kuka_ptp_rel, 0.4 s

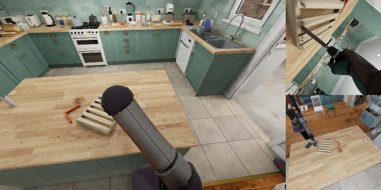R joints -43 52 -14 102 32 -52 -97, 655 227 186, 86 -50 -12, 48 86 -14, 0, tips 35 64 102, 20 38 67, 5 37 67, -9 33 63, -22 32 60. Torso joints 679. Base. Camera 22 144 807, 70 -9 -71, -13 -99 0

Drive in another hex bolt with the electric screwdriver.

PTP_REL {A1 0.01, A2 -0.27, A3 0.02, A4 0.21, A5 -0.13, A6 0.10, A7 0.08}
